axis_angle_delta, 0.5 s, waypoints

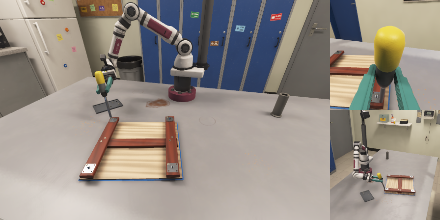R 355 -287 161, 90 38 -23, 35 -93 -14, 29. Camera 867 158 434, -81 -26 -52, -29 96 -2

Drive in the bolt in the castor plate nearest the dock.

position: 0.1 0.2 -0.6; rotation: 0.53 -0.34 0.78 0.2; gripper: 0.0
